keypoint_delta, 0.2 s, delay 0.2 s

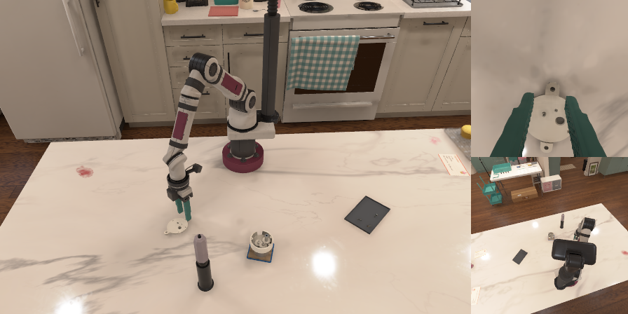R -194 926 810, 0 100 0, 68 0 -73, 35. Camera 964, -1 64 77, 100 2 0

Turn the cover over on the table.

R508524503503500496496500503
